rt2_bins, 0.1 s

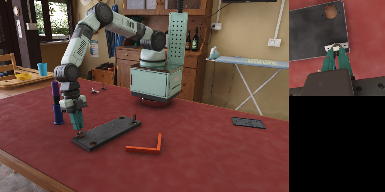R 576 -59 824, 2 21 -98, 99 -14 -1, 12. Camera 1125 572 1240, -82 -47 -33, -51 86 2

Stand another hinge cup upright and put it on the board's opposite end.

0 128 128 127 128 128 128 255
